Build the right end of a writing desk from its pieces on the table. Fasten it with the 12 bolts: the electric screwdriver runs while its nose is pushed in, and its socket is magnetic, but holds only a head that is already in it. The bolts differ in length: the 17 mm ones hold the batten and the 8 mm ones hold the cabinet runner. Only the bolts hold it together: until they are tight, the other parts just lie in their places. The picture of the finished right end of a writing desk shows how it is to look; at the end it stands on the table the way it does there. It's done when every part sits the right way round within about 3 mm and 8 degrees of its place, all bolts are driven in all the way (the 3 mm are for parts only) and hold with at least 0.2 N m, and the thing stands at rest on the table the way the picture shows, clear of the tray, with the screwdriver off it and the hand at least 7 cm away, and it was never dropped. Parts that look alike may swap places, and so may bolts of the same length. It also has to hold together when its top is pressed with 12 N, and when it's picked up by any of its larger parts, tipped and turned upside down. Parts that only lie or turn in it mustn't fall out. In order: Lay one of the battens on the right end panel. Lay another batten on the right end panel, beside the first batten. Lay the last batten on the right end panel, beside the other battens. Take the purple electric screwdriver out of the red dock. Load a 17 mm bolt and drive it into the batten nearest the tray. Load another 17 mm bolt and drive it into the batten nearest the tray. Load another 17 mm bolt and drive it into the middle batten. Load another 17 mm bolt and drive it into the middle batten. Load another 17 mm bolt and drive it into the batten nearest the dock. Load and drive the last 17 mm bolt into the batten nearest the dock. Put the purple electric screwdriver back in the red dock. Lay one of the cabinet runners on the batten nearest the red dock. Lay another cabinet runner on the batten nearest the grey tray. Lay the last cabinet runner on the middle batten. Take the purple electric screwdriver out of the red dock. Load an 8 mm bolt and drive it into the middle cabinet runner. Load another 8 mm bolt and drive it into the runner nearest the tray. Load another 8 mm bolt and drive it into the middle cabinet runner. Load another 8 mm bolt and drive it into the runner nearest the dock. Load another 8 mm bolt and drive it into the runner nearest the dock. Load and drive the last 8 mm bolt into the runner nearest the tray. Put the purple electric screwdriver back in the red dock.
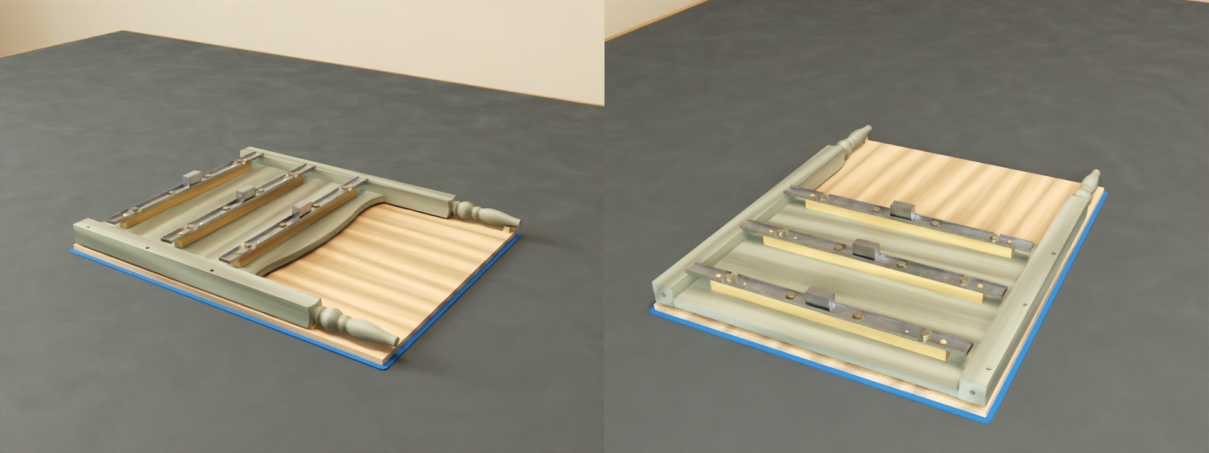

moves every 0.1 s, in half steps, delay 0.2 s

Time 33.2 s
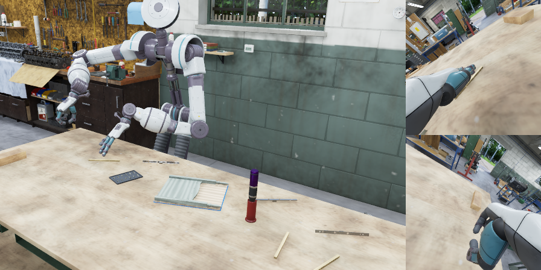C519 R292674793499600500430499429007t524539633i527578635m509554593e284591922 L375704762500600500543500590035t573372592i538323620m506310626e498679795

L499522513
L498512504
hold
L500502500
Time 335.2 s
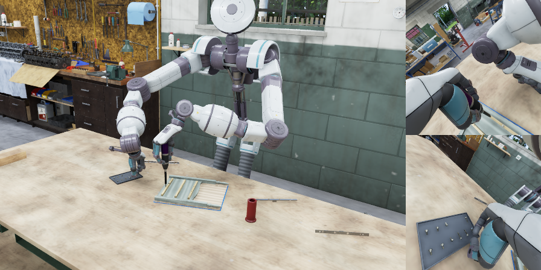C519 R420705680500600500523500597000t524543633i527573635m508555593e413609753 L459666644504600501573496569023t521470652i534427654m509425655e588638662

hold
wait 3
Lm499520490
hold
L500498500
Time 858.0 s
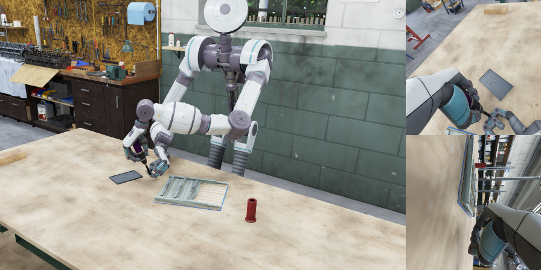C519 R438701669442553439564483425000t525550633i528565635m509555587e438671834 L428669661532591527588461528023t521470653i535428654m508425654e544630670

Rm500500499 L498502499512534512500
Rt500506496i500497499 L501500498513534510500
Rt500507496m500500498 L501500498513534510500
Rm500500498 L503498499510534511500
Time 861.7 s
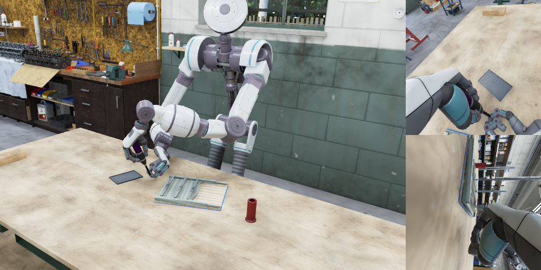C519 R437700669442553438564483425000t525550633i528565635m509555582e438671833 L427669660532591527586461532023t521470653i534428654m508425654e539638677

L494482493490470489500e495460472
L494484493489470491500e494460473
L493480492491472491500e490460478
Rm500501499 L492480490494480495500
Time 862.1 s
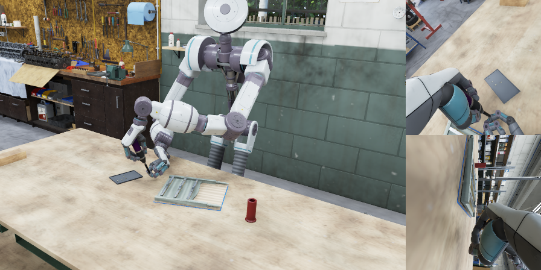C519 R438700669442553439564483425000t524550633i528565635m509555579e438671834 L426667659533590528574457552023t521470653i534428654m508425654e539630672

L490484489497490497500
L491488491498496499500
R500500500
L498496499
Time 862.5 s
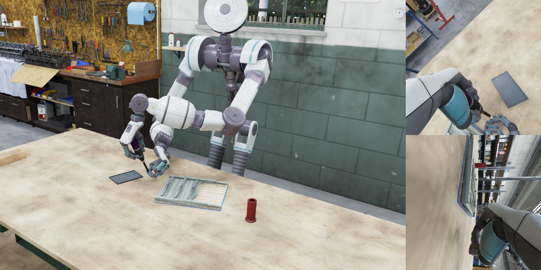C519 R438701669442553439564483425000t524550633i528565635m509556579e438671834 L425664657532590529565457562023t521470653i534428654m508425654e536626671

hold
hold
Ri501494497
Rt502511493
hold
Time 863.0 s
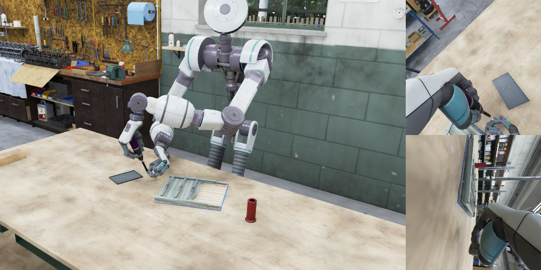C519 R438701669442553439564483425000t524550633i528565635m509556578e438671834 L424663657532590528565457563023t521470653i534428654m508425654e536626671

Rt502509494i501495498
Rt502507496i501498500m500499501
Rt501504497i500499500m500499504
Rm500499505
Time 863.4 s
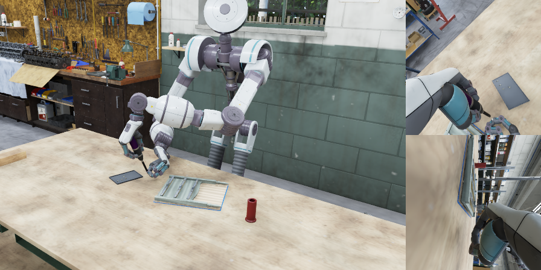C519 R438701669442553439564483425000t524550633i528565635m509556578e438671834 L424663657532590528565457563023t521470653i534428654m508425654e536626671

Rm500499505 L504504502
Rm500499504 L508510506
L511518509
L510518511
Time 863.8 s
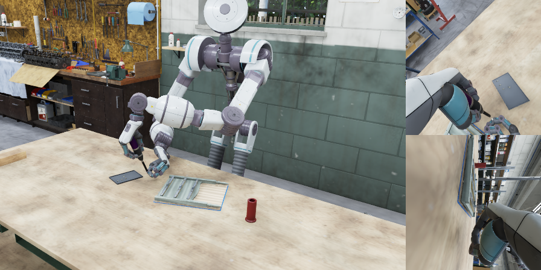C519 R438701669442553439564483425000t524550633i528565635m509555584e438671834 L424664657532590528565457563023t521470653i534428654m508425654e537627671

Rm500500501 L508518510
L506514507
R500498500 L503508503
L504504502t504463487
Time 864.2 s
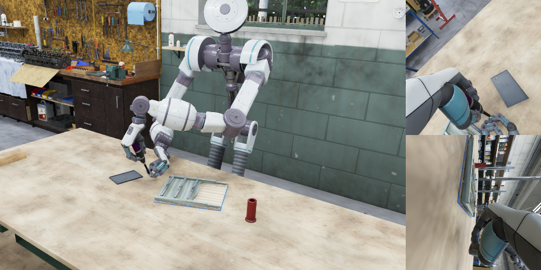C519 R438701669442553439564483425000t524550633i528565635m509554586e438671834 L427668659532590528565457563023t521470653i534428654m508425654e539629671

L504504502
hold
hold
hold
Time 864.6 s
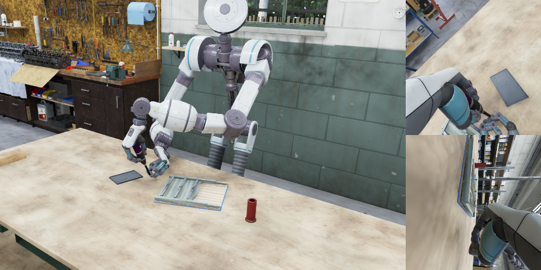C519 R438701669442553439564483425000t524550633i528565635m509554586e438671834 L427670660532590528565457563023t521470653i534428654m508425654e539630672

hold
hold
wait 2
L500500500
L500500500502506501500
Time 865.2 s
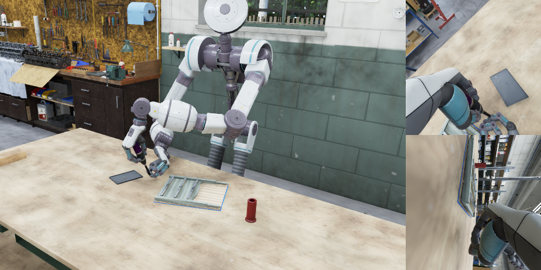C519 R438701669442553439564483425000t524550633i528565635m509554586e438671834 L427669660532590529565457563023t521470653i534428654m508425654e539630672

L502500501506520505500
L504498500509530509500
Ri500499500 L505498502510534511500
L505496504512534512500
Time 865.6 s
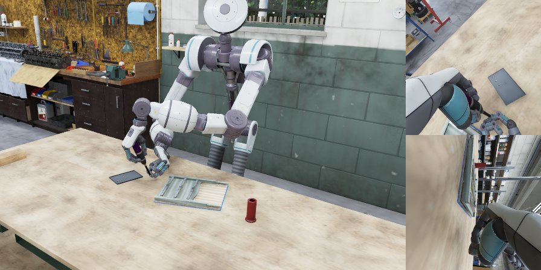C519 R438700669442553438564483425000t524550633i528565635m509554586e438671834 L427670660533590528574457552023t521470653i534428654m508425654e541630671

L502496505512534512500
L499498506512534512500
L498500505511534509500
R500502500t501505497 L498500504511534509500t504463487
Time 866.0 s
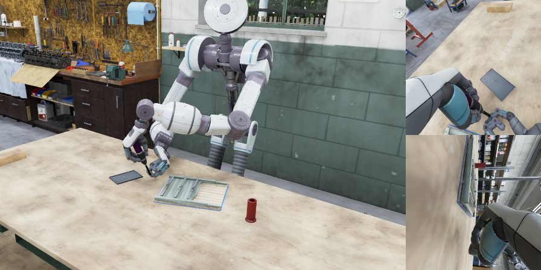C519 R438700669442553439564483425000t524550633i528565635m509554586e438671834 L428669661531591527588461528023t521470653i534428654m508425654e544631671

Rt501506496i500498499 L497498501513534510500
R500500500i500497499m500500499 L499500497513534510500
Rt501507496i501497499m500501498 L501498498512534512500
Ri501496499 L503498499512534512500
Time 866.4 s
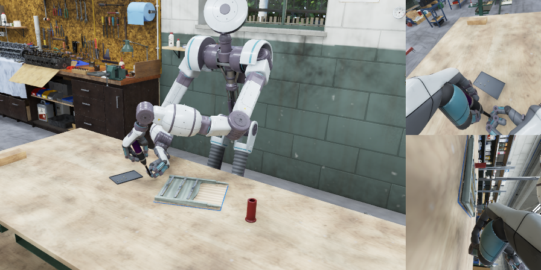C519 R438701669442553439564483425000t524550633i528565635m509554586e438671834 L427670661532591526594467502023t521470653i534428654m508425654e542631671

Rt501508495i501496498m500500498 L504500500510534511500
Ri500495498m500500498 L504498502506520507500
Rt502509494i501494497m500500497 L502498501499494497500
L502500501493474490500
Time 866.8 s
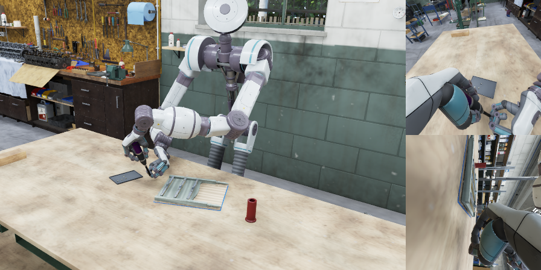C519 R438701669442553439564483425000t524550633i528565635m509555584e438671834 L428670661530592525594475479023t521470653i534428654m508425654e541630671

Rt502510494m500500498 L500500500490466489500
Rt502511494i501493497m500501498 L500500500487464490500
L500500500488464488500
Rt501509494i500495497 L500500500490466489500
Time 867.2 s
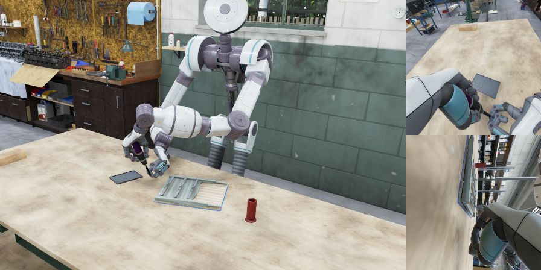C519 R438701669442553439564483425000t525550633i528565635m509555581e438671834 L428670660531591526595467501023t520470653i534428654m508425654e543631671

Rt501506496i500498499 L498500499490466489500
Rt501504497i500499500m500499502 L500500500488464488500
Ri500499500m500499504 L499500502488464488500
Rm500499505 L499500502488466488500
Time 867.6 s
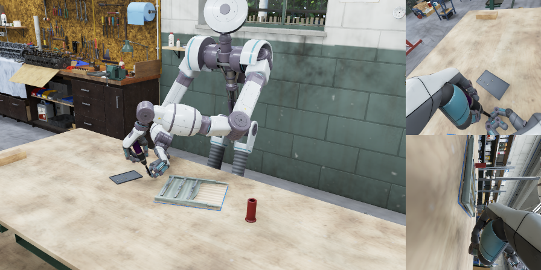C519 R438701669442553439564483425000t525550633i528565635m509556580e438671834 L428670660532591528588461528023t520470653i534428654m508425654e543631671

Rt500505497 L500500500488466488500
L500500500488466488500
Rm499500502 L500500500488466488500
L500500500493478492500
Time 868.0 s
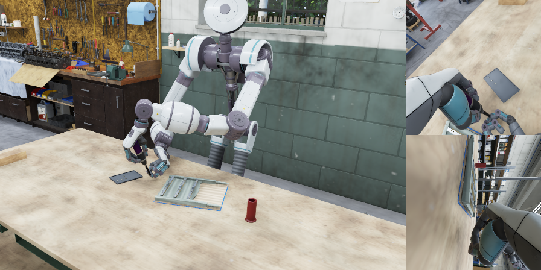C519 R438701669442553439564483425000t525550633i528565635m509555585e438671834 L427670660532590528574457552023t520470653i534428654m508425654e541631672

L499498502502504501500
L501498503507526508500
L504500502510534511500
L504500502510534511500
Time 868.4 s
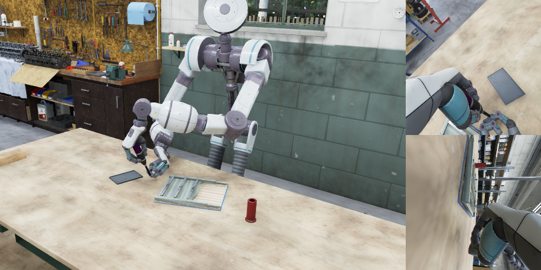C519 R438701669442553438564483425000t525550633i528565635m508555586e438671834 L427670660532590528574457552023t520470653i534428654m508425654e541631672

L502498501511534509500
L499498502509528509500
L500498500506514505500
L502500501
